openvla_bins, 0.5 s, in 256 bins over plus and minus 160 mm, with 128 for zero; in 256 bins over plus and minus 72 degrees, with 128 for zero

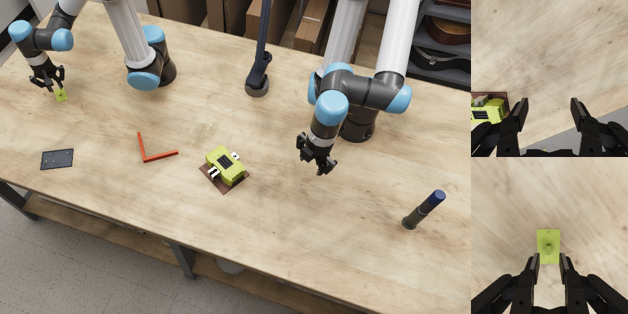R -729 -287 1524, 0 51 86, -89 40 -23, 30. L 232 19 1148, 0 51 86, 65 66 -39, 62. Camera 1221, -1 -51 -86

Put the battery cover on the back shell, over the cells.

128 128 128 128 128 128 89 214 140 97 128 128 128 185
